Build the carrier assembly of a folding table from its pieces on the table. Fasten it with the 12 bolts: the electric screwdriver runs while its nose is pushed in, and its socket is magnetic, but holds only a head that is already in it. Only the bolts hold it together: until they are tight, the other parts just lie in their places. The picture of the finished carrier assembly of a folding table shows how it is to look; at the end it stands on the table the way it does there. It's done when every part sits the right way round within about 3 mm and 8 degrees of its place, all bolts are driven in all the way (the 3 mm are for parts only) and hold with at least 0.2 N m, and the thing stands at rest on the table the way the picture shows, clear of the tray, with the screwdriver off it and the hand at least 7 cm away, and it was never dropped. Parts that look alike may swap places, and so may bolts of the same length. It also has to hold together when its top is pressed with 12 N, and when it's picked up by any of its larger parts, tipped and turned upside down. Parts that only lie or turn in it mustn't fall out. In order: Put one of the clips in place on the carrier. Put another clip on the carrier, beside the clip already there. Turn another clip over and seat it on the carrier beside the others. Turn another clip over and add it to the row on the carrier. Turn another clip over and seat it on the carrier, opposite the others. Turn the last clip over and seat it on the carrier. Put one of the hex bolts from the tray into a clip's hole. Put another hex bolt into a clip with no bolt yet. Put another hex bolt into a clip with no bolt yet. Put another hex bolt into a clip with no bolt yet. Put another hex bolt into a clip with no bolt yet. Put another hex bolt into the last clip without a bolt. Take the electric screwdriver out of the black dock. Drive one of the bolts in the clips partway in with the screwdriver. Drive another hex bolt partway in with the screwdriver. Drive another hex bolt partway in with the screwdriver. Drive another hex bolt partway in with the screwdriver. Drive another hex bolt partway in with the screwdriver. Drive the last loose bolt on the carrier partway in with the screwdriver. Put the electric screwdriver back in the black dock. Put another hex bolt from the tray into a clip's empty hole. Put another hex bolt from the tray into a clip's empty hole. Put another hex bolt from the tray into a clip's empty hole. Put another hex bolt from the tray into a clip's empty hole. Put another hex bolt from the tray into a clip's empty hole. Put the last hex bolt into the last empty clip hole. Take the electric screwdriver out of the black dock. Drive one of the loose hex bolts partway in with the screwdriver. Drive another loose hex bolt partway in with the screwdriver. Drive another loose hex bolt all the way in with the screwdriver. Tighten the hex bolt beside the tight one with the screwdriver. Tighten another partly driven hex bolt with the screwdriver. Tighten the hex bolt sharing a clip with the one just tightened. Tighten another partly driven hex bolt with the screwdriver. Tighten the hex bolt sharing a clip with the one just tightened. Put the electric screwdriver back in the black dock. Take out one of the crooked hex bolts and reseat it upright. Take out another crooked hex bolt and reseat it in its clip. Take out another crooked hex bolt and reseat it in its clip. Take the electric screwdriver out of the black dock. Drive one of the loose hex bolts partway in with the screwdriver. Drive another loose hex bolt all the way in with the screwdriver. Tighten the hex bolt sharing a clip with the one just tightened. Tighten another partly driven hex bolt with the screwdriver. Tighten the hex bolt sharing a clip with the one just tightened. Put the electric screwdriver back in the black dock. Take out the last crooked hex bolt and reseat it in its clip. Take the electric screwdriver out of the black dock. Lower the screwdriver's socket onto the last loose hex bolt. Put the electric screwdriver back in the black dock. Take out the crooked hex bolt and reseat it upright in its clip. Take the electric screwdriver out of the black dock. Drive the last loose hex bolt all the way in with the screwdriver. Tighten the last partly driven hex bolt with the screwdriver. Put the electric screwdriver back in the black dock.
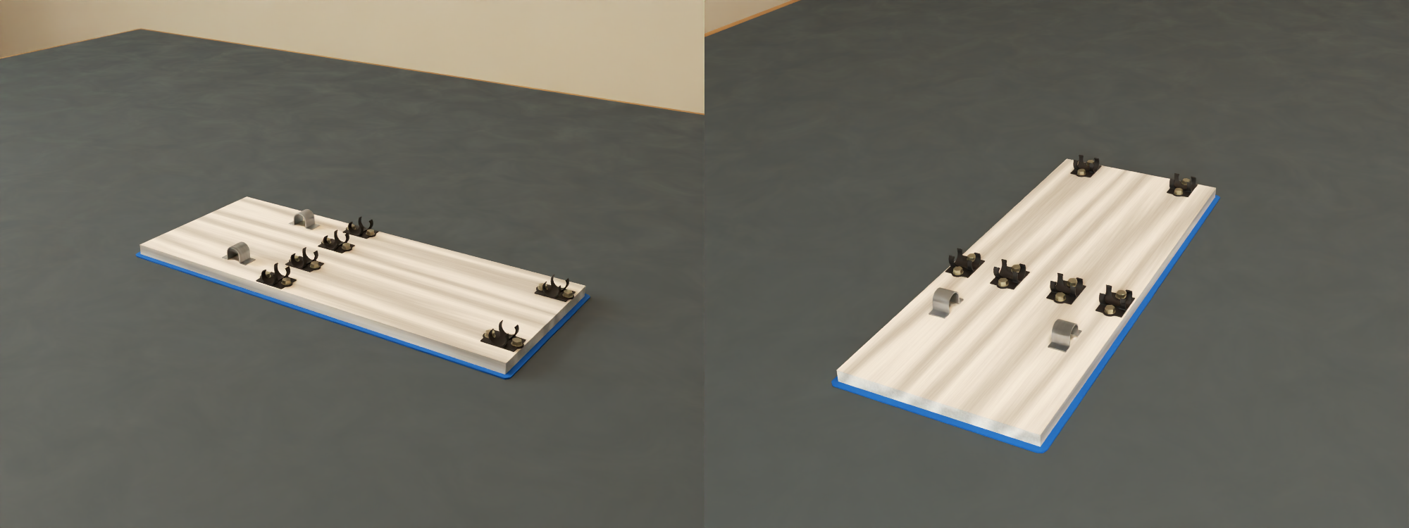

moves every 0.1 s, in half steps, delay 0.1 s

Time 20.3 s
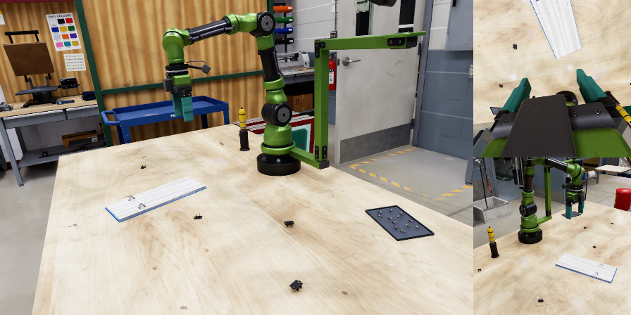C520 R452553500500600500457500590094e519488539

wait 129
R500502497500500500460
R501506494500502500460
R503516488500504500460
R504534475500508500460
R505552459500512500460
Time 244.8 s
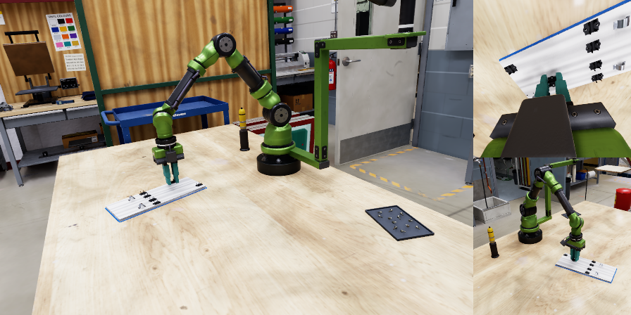C520 R433611509500600500406500466017e487501531

R509500530500576500500
R509500530500576500500
R509500530500578500500
R509502530500578500500
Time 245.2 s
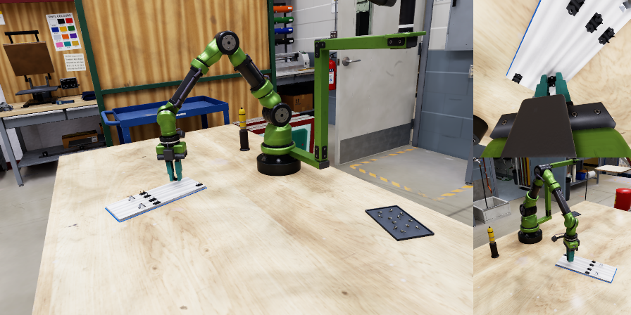C520 R435611516500600500403500522017e490499530

R509502530500574500500
R508500529500566500500
R506500523500554500500
R505500516500536500500
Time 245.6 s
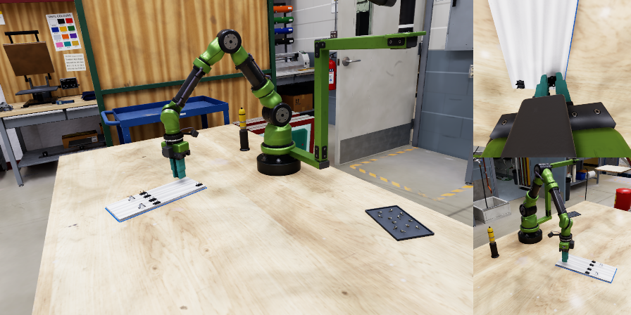C520 R437611522500600500427500568017e492498530

R503500508500518500500
R501500502500508500500
hold
hold
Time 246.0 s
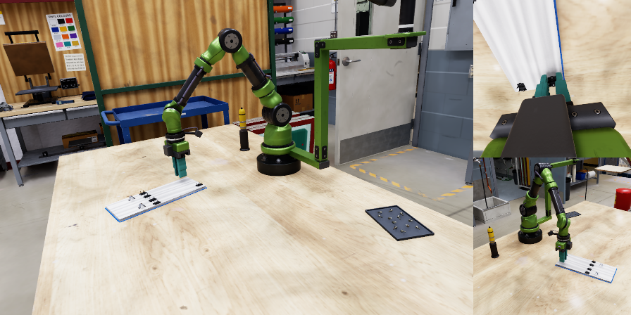C520 R438611523500600500437500577017e492498530

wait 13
R501502502
R502504503
R507508507
R511514509
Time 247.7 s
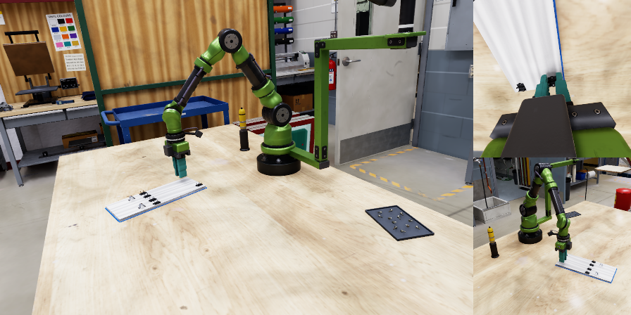C520 R438612524500600500436500577017e492498530

R513516511
R513516511
R510512507
R504508505
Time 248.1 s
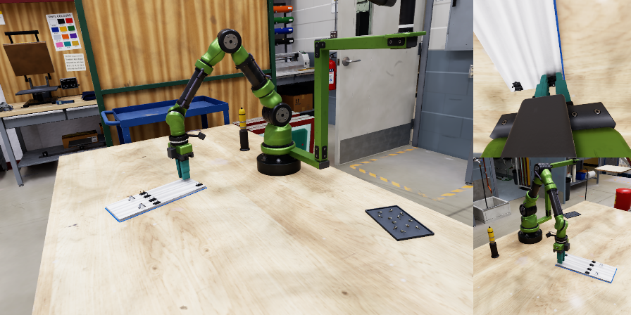C520 R441615526500600500436500577017e491498531

R501506502
R500508500
hold
R500502500
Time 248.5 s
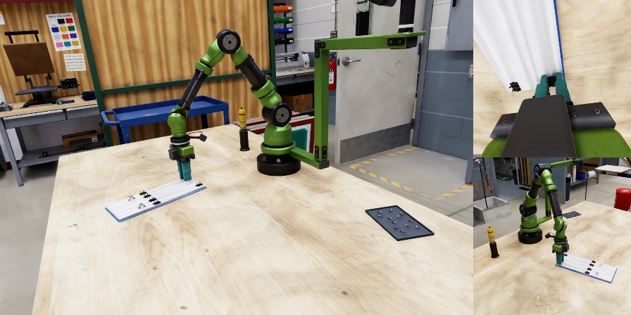C520 R441617526500600500436500577017e491499530

R500502500
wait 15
R500500500
R500498500
hold
hold
hold
R499502498
hold
R500502500
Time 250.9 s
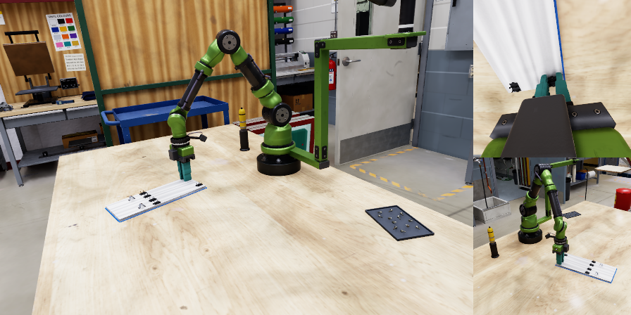C520 R441617526500600500436500577017e491499530

hold
hold
hold
Re497500512
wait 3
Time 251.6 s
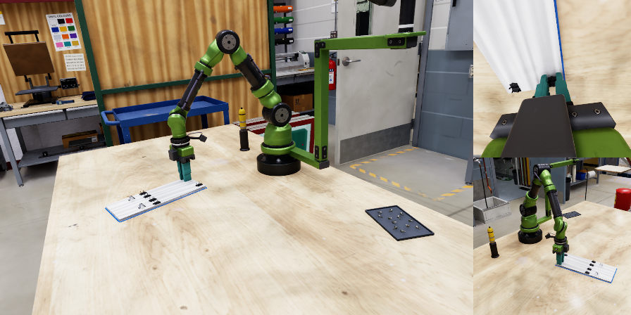C520 R441617526500600500436500577017e490499532

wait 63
R500502500500500500517
hold
hold
hold
hold
hold
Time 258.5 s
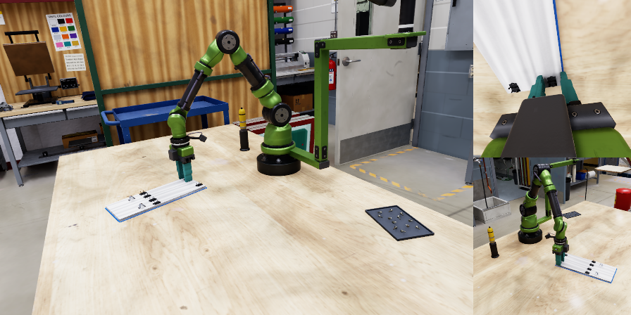C520 R441617526500600500436500577033e490499532

R502500499
R502494499
R499484498
R499470498
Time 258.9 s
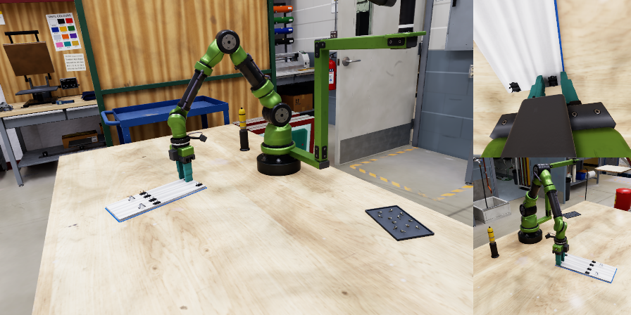C520 R441616526500600500436500577034e491498532

R503464493
R512470479498498501500
R521482460498498504500
R534492441495498506500
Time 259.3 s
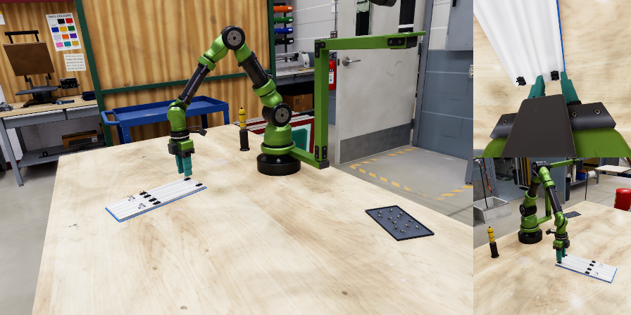C520 R443609523499600499436500577034e497495532

R544496424493496507488
R551498416493494507500
R552498415495494506500
R553496417494492505500
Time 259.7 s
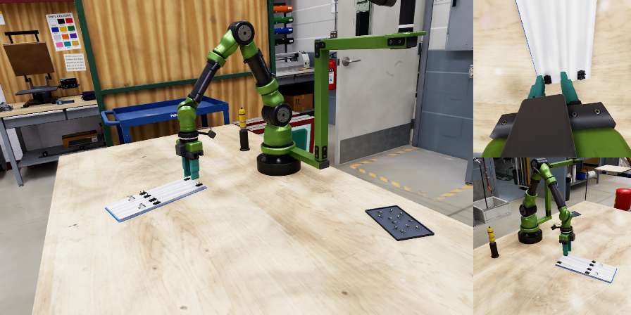C520 R452609507494600495433499575032e504493529

R555496419492490506500
R557496419492488506500
R560496419492488506500
R561496421492484506500
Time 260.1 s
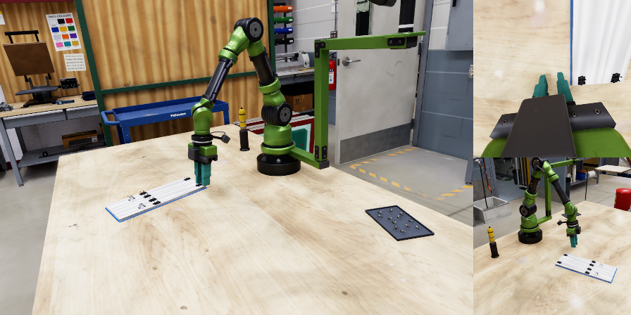C520 R464608489490599489428500569022e510492527

R564496424494482505500
R565496426494480505500
R567496429494476505500
R571496434494472505500
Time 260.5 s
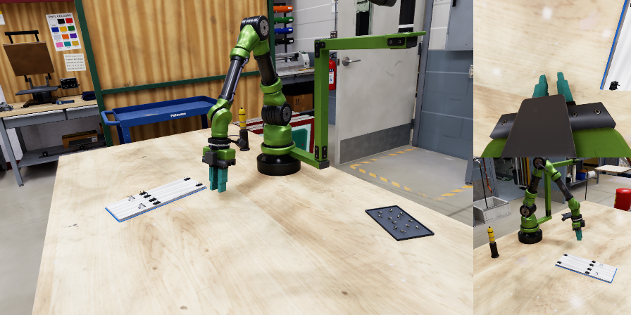C520 R478607473488598483419500559022e515491523

R574496439494470502500
R577496442494468502500
R581496444494464502500
R586496448494460502500
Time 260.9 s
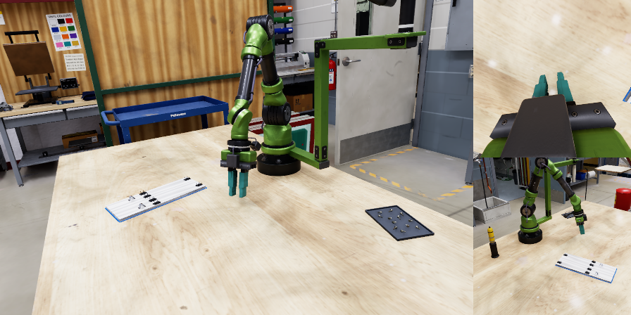C520 R494606460490597477408500539022e519492521

R588498451496458501500
R589496456496454501500
R591496459494450499500
R596496462494446499500
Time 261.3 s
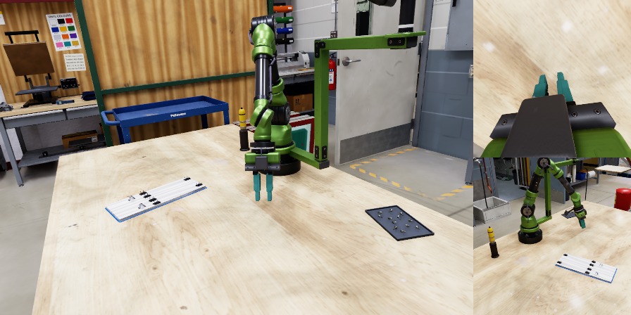C520 R513605450498596471400500507022e520492518

R599496463496444498500
R603494465497442500500
R605496468497440500500
R609498473499436498500
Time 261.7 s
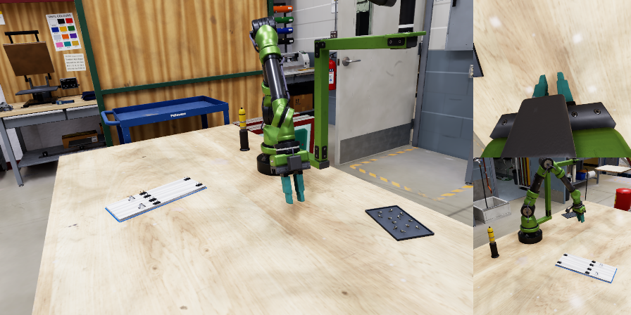C520 R535604442511595470406500465022e520495512

R610498475498434497500
R611496476498432497500
R612496478499430498500
R615498481499428498500
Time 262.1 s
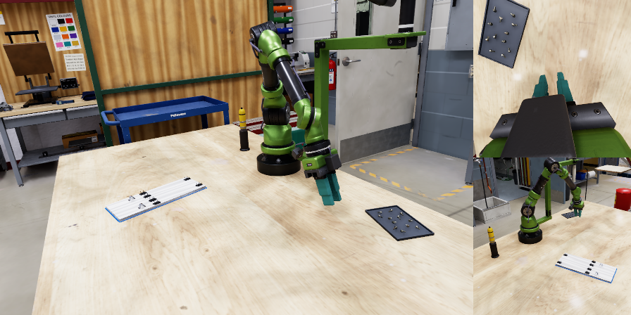C520 R559604437525594478434500425022e519501502

R618498482499426498500
R617496484499426498500
R611494486500428500500
R595496488500438500500
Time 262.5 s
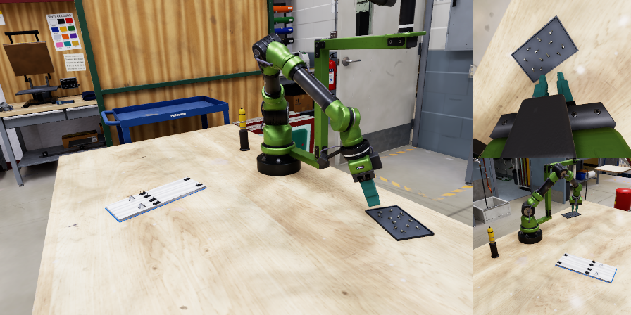C520 R584603434533594495483500401022e523512488

R573498489499452498500e529552454
R544500493499472498500
R520500498499488498500e501522484
hold
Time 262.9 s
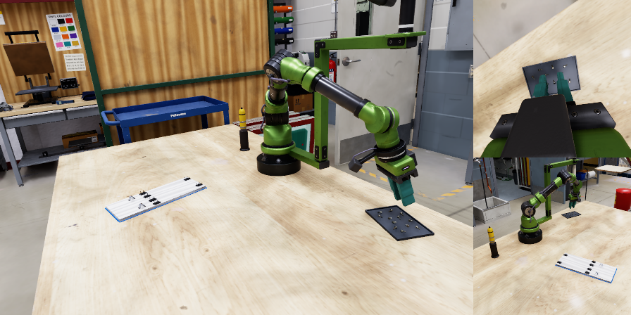C520 R597603432533594505513500401022e527520481

R500500497
R500500500500500500500
hold
hold
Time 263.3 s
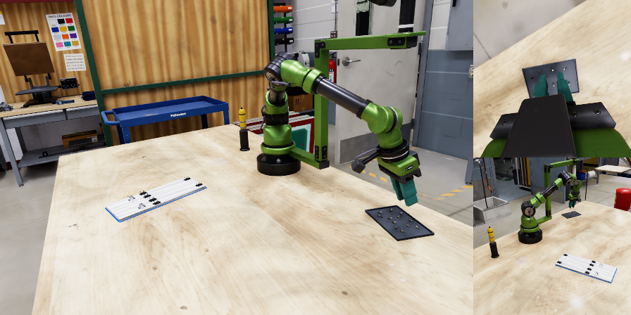C520 R597602432534594505514500401022e527520480

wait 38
R500500500500500500490
R500500500500502500500
R499500498500506503500
R496502501500518507500e497496502
R491504501501534512500e496492505
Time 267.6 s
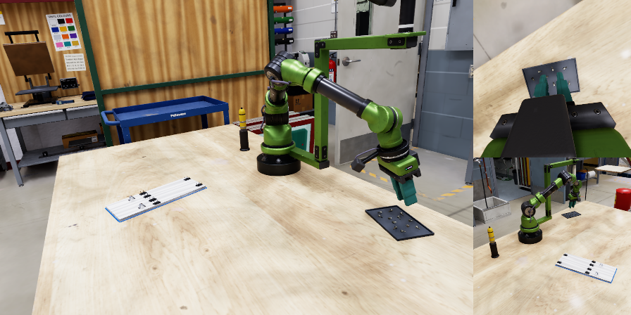C520 R597603432532595503508500400012e527520481

R486508505502552516500e500490507
R485508506502566520500e506492505
R485508506506574523500e510502497
R486508505509576523500e513516488
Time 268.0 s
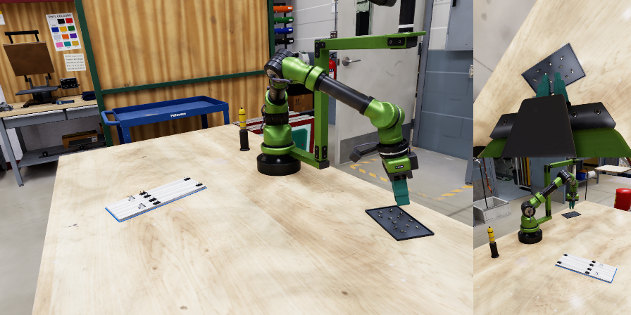C520 R594604433517598494464501407012e528519482

R486510505512576521500e512530479
R488510504514576519500e510540473
R490508503517576517500e508550470
R490508503521576515500e505558469
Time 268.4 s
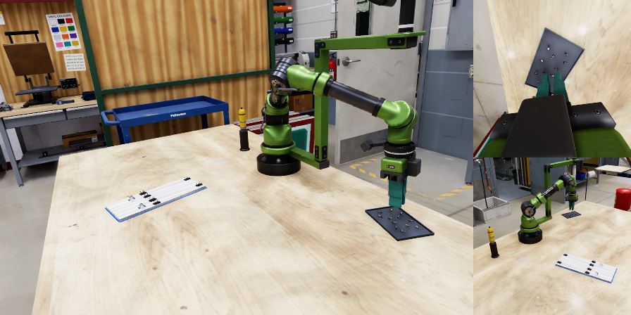C520 R591606434500600500420500440012e530527476

R488510501523578511500e506552474
R490510500523576508500e505548479
R490510497525576504500e497544482
R490510497526576501500
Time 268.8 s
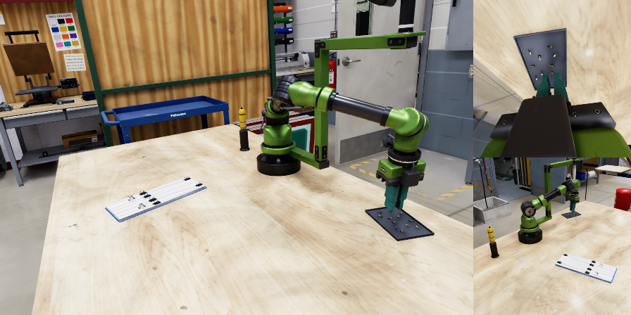C520 R589608433499598519400501494012e530537471

R489510495525576497500
R490510493523574494500e466530490
R490510493523574491500
R490508493521576488500
